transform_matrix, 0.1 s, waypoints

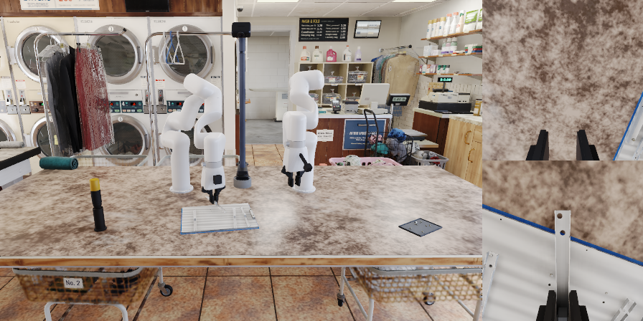R 343 -131 68, 0 0 -100, -49 87 0, 11. L 401 220 170, 0 0 -100, 39 -92 0, 26. Camera 1715 -6 627, -96 0 -27, 0 100 0
right matrix: -0.873 -0.488 -0.005 0.343 -0.488 0.873 -0.003 -0.131 0.006 0.000 -1.000 0.068; gripper: 0.011
left matrix: 0.919 0.394 0.003 0.401 0.394 -0.919 -0.002 0.220 0.002 0.003 -1.000 0.170; gripper: 0.026

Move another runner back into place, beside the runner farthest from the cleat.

right matrix: -0.946 -0.326 0.000 0.383 -0.326 0.946 -0.001 -0.132 0.001 -0.001 -1.000 0.071; gripper: 0.000
left matrix: 0.919 0.393 0.002 0.401 0.393 -0.919 -0.002 0.220 0.001 0.003 -1.000 0.170
